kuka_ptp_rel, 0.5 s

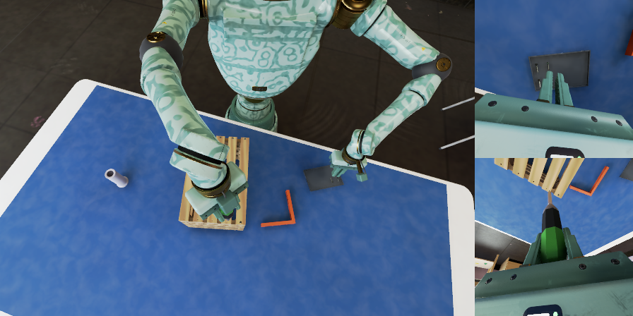R joints 107 8 -88 38 128 -100 22, 671 -94 393, 22 20 -95, -64 77 1, 34. L joints 74 59 -96 104 -135 74 26, 454 313 83, 14 -1 -99, -8 -100 0, 7. Torso joints 357. Base. Camera 766 -79 910, -40 0 -92, -4 100 2

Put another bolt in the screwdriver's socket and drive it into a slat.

R: PTP_REL {A1 -0.36, A2 -0.30, A3 -0.20, A4 -0.58, A5 -0.66, A6 0.13, A7 -0.48}
R: GRIP(24.0)
L: PTP_REL {A1 -3.38, A2 -4.40, A3 1.49, A4 -9.88, A5 4.73, A6 2.87, A7 6.60}
L: GRIP(8.6)
